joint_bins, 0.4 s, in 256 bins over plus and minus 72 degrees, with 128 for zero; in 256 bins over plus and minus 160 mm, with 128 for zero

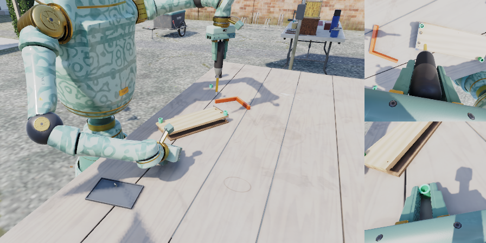R joints 33 35 -51 80 127 -63 108, 435 -88 18, 0 88 -47, 100 0 0, 18. L joints 111 48 -98 104 135 -110 57, 476 230 292, -1 0 -100, -57 -82 0, 36. Torso joints 327. Base. Camera 811 -804 577, -38 79 -48, 90 44 0

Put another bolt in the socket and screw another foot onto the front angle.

130 134 127 139 126 130 137 34 132 122 127 136 131 131 140 58 128 128 128 128
